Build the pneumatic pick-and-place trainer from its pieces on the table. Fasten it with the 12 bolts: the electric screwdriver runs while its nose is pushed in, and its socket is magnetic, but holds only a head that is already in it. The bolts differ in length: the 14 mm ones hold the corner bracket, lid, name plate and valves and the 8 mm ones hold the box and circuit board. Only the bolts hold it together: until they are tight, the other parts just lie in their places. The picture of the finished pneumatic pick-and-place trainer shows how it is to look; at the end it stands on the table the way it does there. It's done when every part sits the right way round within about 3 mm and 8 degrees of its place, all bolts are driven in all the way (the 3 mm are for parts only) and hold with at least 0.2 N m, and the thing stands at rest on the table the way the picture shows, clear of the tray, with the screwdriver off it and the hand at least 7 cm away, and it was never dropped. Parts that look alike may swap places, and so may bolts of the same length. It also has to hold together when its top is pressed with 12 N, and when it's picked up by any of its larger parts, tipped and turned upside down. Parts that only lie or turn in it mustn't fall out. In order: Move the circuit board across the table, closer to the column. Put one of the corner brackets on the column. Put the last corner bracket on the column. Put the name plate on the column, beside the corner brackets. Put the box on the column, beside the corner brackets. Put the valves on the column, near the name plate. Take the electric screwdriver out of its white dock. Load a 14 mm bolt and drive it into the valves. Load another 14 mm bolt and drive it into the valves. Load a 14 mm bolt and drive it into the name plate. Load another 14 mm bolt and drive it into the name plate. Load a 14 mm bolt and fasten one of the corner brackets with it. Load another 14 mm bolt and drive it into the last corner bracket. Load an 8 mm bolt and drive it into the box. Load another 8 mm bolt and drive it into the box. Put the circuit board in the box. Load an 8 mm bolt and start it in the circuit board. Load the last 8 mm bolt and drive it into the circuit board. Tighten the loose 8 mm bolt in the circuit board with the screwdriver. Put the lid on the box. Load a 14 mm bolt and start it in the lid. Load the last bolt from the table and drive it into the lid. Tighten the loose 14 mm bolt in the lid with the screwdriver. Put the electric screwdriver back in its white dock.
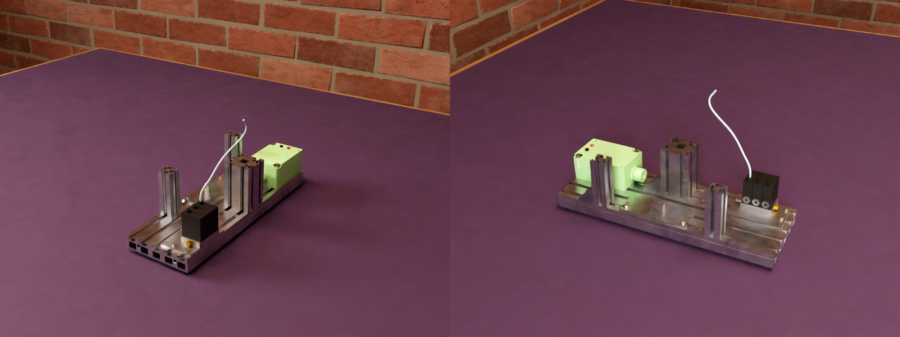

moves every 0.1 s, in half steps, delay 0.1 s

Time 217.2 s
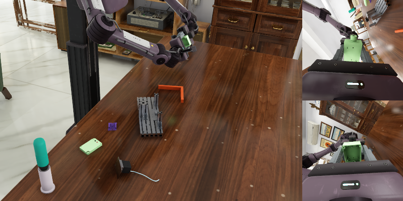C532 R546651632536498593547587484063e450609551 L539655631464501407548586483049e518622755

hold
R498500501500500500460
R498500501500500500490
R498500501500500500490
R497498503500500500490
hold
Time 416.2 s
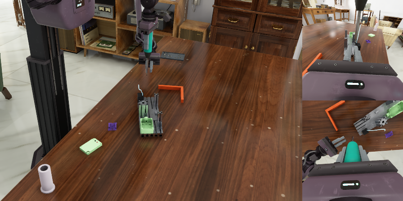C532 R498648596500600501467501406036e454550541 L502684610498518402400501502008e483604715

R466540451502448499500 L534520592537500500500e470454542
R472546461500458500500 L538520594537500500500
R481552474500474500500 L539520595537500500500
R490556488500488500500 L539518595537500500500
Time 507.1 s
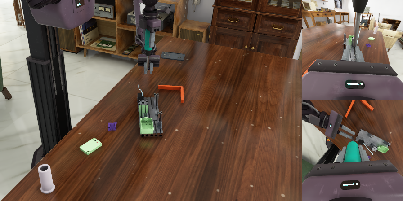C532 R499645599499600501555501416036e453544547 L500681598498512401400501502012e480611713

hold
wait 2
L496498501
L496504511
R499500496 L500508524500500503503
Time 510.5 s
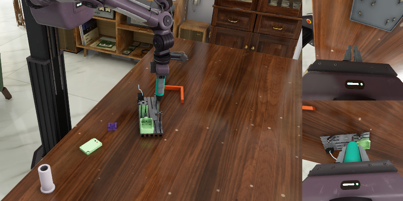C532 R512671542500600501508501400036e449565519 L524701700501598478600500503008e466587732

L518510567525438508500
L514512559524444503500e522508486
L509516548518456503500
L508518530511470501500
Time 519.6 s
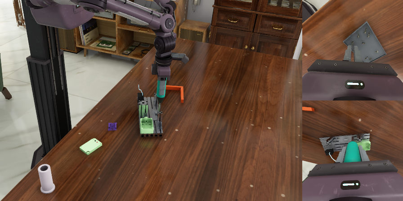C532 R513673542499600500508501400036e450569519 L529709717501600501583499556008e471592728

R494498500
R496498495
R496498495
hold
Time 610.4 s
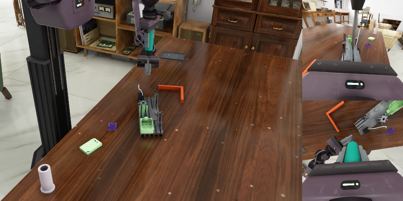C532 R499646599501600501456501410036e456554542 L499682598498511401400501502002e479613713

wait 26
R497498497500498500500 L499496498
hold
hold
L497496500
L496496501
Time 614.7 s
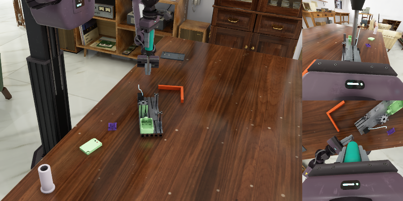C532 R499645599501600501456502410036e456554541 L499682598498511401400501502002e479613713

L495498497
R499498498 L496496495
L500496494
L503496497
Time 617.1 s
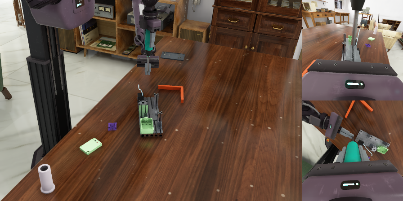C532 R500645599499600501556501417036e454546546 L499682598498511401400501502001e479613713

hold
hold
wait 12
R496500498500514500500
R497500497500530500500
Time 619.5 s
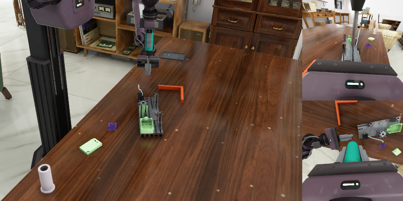C532 R500646599500600501494501400036e455550543 L499682598498510401400501502001e479613713

R497496497500542500500
R496496498500542500500
R496496498500542500500
R496496498500540500500e499492508
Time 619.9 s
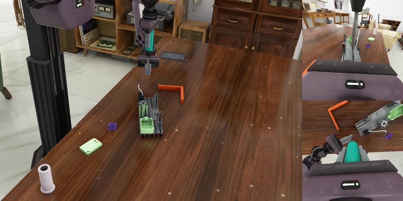C532 R499646599501600501463501407036e456553542 L499682598498510401400501502002e479613713

hold
R497496500500494500500 L496498498
R497496500500486500500 L496498498
R497496500500492500500 L496496498
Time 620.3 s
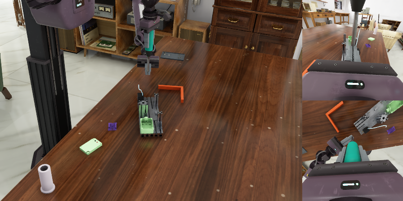C532 R499646599501600501455501411036e456552543 L499682598498510401400501502001e479613713

hold
hold
hold
hold
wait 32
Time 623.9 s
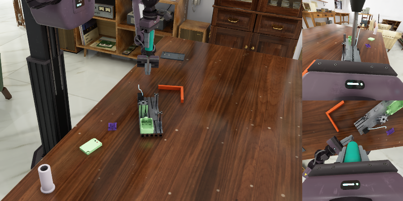C532 R499646599500600500457501410036e456551543 L499681598498510401400501502001e479613713

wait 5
L497496500
hold
L499494498
L499496498502500499514
L499496498502500499511
hold
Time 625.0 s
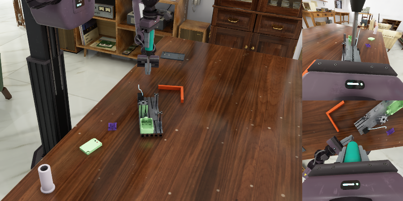C532 R499646599501600501457501410036e456551543 L499681598498511401400501502001e479612714

hold
hold
R496498498
hold
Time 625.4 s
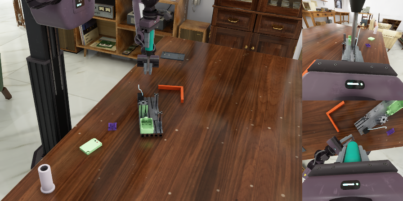C532 R500646599501600501457501410036e456551543 L499681598498511401400501502012e479612714

hold
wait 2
L496500501
L497504508
L497508518500500500497
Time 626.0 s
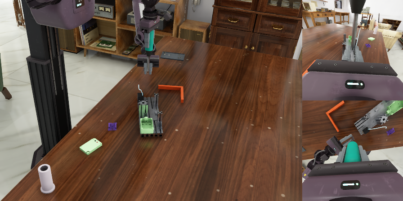C532 R500646599501600501457501410036e456552543 L499681598498511401400501502012e479612714

R497496490500498500500e497494500 L500508534502498509506
R499498477500496500500 L503506547505496522500
R505498454500490497500 L507506554511492541500
R510500428500486497500 L510508555517490557500
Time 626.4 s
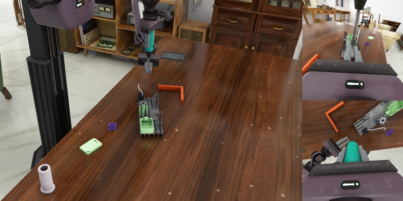C532 R500646596500600501458501409036e455551542 L500683606499513401400493500008e477610717

R514502412500482500500 L513508552518488564500e493468522
R517504406501480502500 L518508548518484564500
R520502404500480500500 L515510548519482565500
R519500402499480498500 L512510551519480565500
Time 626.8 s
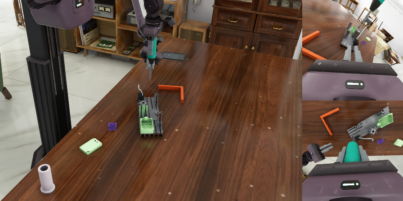C532 R503647579501600501470501405036e451550532 L503685617499525403414450487008e474603723

R515500403499480498500e479492473 L512510551519478562500
R513502402500480500500 L512508551519476562500
R516504402500478500500 L513508549518474561500
R518502401499480498500e491516474 L516508549520470560500
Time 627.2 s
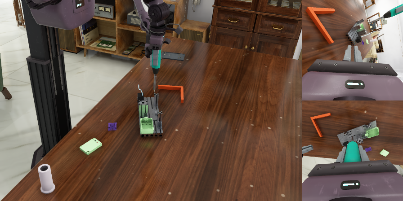C532 R508648557500600501486501401036e446549524 L506688629499539408452419466008e470598727

R519504402499480498500e494532468 L515510551520468560500
R516508405500480500500 L512510551518468558500
R512516421500484500500e504532483 L512510551520466557500
R509526440499488498500 L515508551518462555500
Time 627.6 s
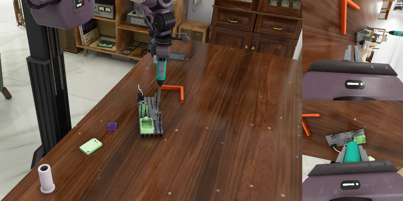C532 R512650535500600501502501400036e443553517 L510690640500551414502414449008e468594730

R503540463500492500500e510540494 L513508552520460554500
R498550486500496500500e513550494 L510510552520460554500
R497556500 L513508549519458550500
R498556504 L515508551519456550500
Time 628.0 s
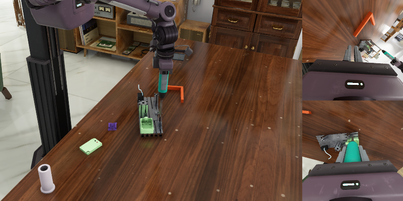C532 R514660527500600501508501400036e444562514 L513692652500563423552434446008e466590732

R498544504 L515508551518454548500
R497526503 L515506551519452547500
R496510501 L513508552521450546500
L513508549518448543500
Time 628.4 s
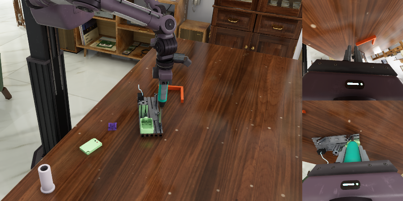C532 R514670527500600501508501400036e446568515 L517695663500574433588467464008e465589732

L512508551520448541500
L513508552518446540500
L513508552518444537500
L513508552520444536500
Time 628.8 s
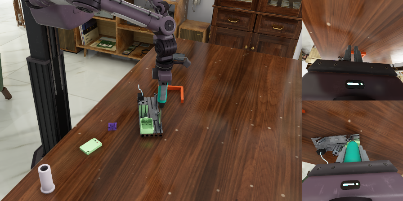C532 R514671527500600501508501400036e446568515 L521697675500583444600501501008e465588732

L515506551519442534500
L513506552519440531500
L512506551519440528500
L512506551518440527500
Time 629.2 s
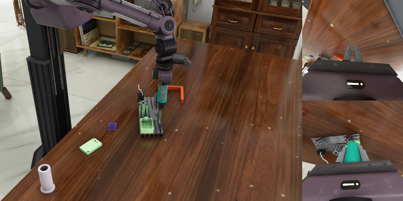C532 R514671527500600501508501400036e446568515 L525699687500590456586523546008e466589732

L512508551519438526500
L512508551518436524500
L512506551518436521500
L515504551518436518500e516506489
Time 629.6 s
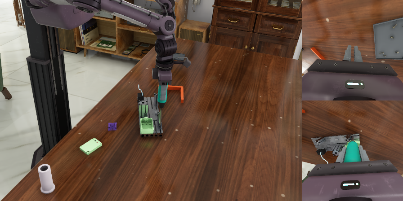C532 R514671527500600501508501400036e446568515 L528701699499595469549528583008e467590731

L516504552519436516500
L516502555519434513500
L513504555519434510500
L513506555518434508500
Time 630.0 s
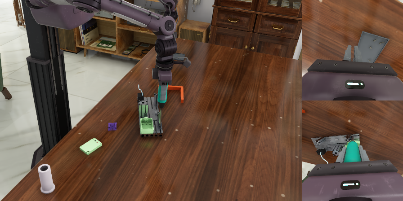C532 R514671527500600501508501400036e446568515 L532702711499598482499518598008e469591729

L515506551518434506500
L512508548517438504500
L510512539514450504500
L505518530511462501500
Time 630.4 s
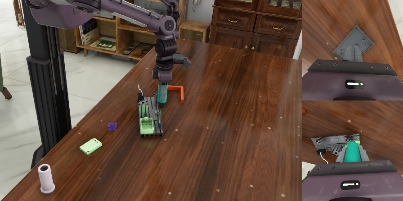C532 R514670527500600501508501400036e446568515 L536704723500600495451505587008e472594727

L502520514507478499500
L498518504
L496512498
hold
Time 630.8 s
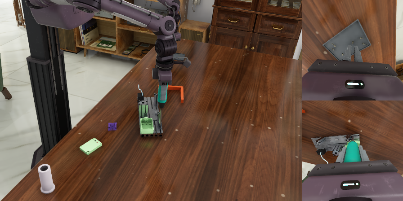C532 R514671527500600501508501400036e446568514 L537709727500600500435500576008e474597725

hold
hold
hold
hold
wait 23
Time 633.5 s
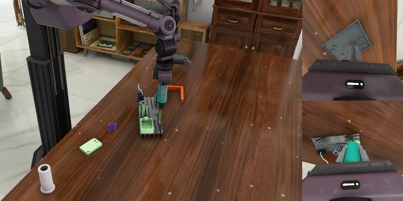C532 R514671527500600501508501400036e446568514 L537710727500600500436500576008e474598725

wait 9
R496500501
R496504501
R496506501
R496502498
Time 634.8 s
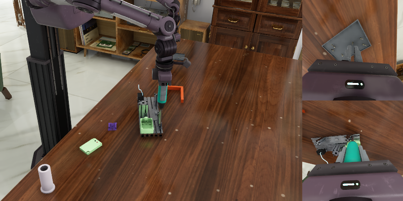C532 R514671528500600501508501400036e446569515 L537710727500600500436500576008e474598725

R496502498
R496502498
R496502501
R497502500
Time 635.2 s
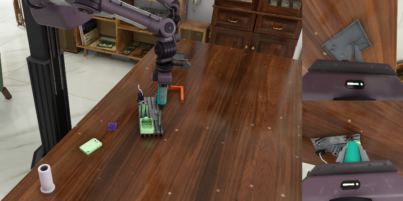C532 R514673528500600501508501400036e447569515 L537710727500600500436500576008e474598725

R497500500
hold
hold
hold
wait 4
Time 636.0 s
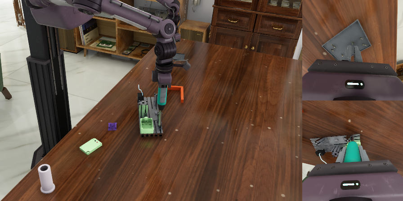C532 R514673528500600501508501400036e447570515 L537710727500600500436500576008e474598725

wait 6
R497498500
R498500501
R498500504
R497500503
R496500501
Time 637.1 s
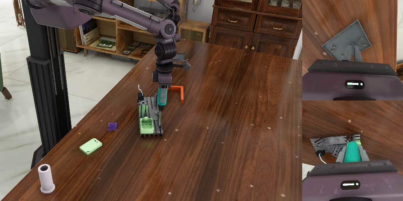C532 R514674528500600500508500400036e447570515 L537710727500600500436500576008e474598725

R497502500
hold
hold
hold
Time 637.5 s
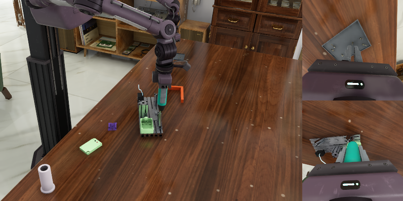C532 R514675528500600500508500400036e448571515 L537710727500600500436500576008e474598725

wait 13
R496502501
hold
hold
R494500500
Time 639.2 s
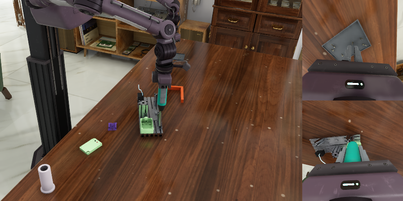C532 R514675528500600500508500400036e447571515 L537710727500600500436500576008e474598725

hold
hold
R494500500
hold
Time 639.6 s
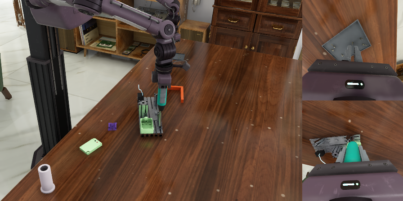C532 R514675528500600500508500400036e447570515 L537710727500600500436500576008e474598725

R494502500
R494502500
hold
hold
R493500501
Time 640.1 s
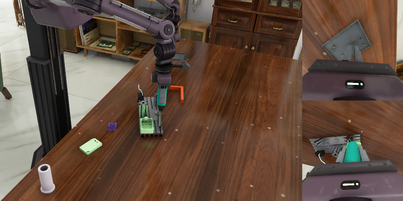C532 R514675528501600500508500400036e447570515 L537710727500600500436500576008e474598725

hold
hold
hold
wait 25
R499502498
